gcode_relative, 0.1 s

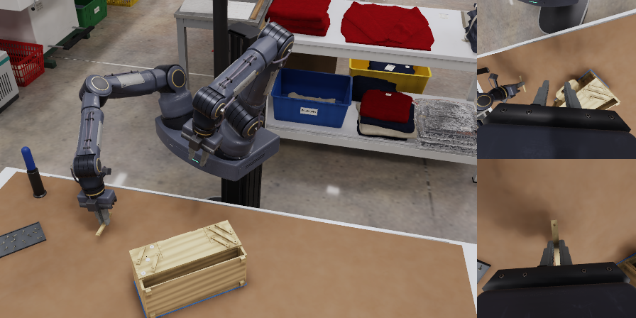R 588 50 60, -1 12 -99, -53 84 11, 10. L 373 290 331, 0 -25 -97, -22 94 -24, 30. Base. Camera 1111 1102 1186, -59 -52 -62, -67 74 2

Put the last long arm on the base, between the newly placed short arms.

T1 G91 G1 X-3.3 Y-1.1 Z21.0 A4.8 B1.2 C-1.3 S0.5
T2 G91 G1 X11.1 Y-16.5 Z4.5 A-5.1 B-0.3 C-0.6 S30.0
